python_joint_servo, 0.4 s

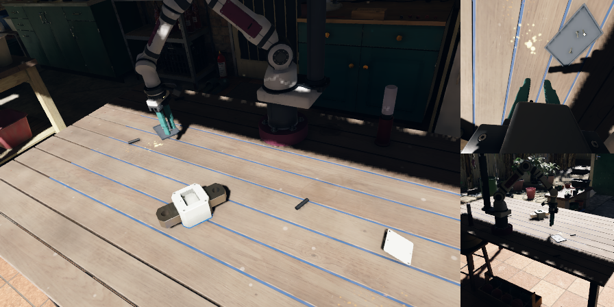R joints 56 37 103 -17 48 15, 214 -334 71, -7 0 -100, -98 -18 7, 26. Camera 872 454 650, -63 -51 -59, -54 83 -14
arm.servo_j([0.969, 0.648, 1.806, -0.305, 0.842, 0.263])
arm.gripper.move(0.026)

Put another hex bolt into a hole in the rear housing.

arm.servo_j([1.196, 0.734, 1.717, -0.224, 0.806, 0.191])
